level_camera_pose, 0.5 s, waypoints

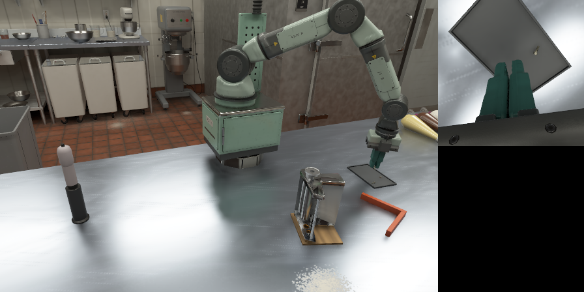R 566 516 922, 1 99 11, 96 2 -27, 6. Camera 579, 1 44 90, 100 -1 0
R642629480501599511596502473006

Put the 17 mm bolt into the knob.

R612604452526583549585504448000
